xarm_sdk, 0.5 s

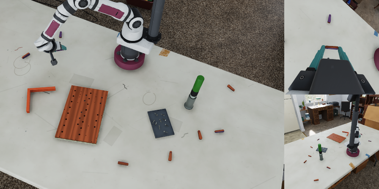R 159 -339 60, -62 -11 -78, -46 86 24, 46. Camera 1062 356 1255, -56 -13 -82, -37 92 11
arm.set_servo_cartesian([159.2, -338.8, 60.3, 163.0, -35.3, -141.7])
arm.set_gripper_position(485)

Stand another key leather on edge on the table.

arm.set_servo_cartesian([182.0, -335.1, 20.9, 180.3, -45.3, -160.5])
arm.set_gripper_position(379)
